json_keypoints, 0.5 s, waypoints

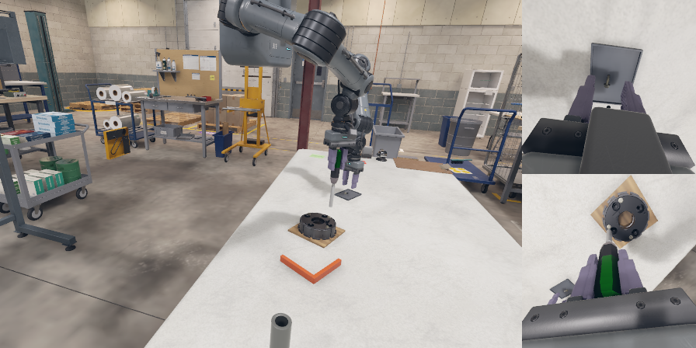R 362 -116 248, -1 1 -100, -73 -69 0, 28. L 372 255 53, 0 0 -100, 89 -46 0, 40. Base. Camera 525 -1080 549, -40 85 -34, 90 43 4
{"right": {"points": [362.9, -117.6, 368.4, 379.8, -99.9, 248.5, 344.7, -133.0, 248.4]}, "left": {"points": [372.3, 255.3, 173.0, 399.2, 241.0, 53.0, 345.6, 268.9, 52.9]}, "base": [0.0, 0.0, 0.000]}

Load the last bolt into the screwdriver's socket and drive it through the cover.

{"right": {"points": [362.9, -117.7, 369.3, 369.7, -109.6, 249.4, 355.0, -123.5, 249.3]}, "left": {"points": [372.3, 254.9, 132.7, 385.9, 247.7, 12.7, 359.0, 261.4, 12.6]}, "base": [0.0, 0.1, 0.000]}
